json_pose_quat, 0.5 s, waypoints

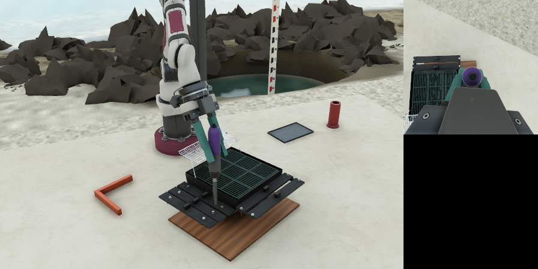R 516 -24 251, 47 19 -86, 36 -93 -1, 29. Camera 1349 -300 773, -85 24 -47, 29 96 -3
{"arm": {"position": [0.516, -0.024, 0.251], "rotation": [0.050, -0.949, -0.176, -0.255], "gripper": 0.029}}

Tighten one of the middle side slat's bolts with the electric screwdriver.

{"arm": {"position": [0.519, -0.033, 0.236], "rotation": [0.047, -0.950, -0.170, -0.257], "gripper": 0.000}}
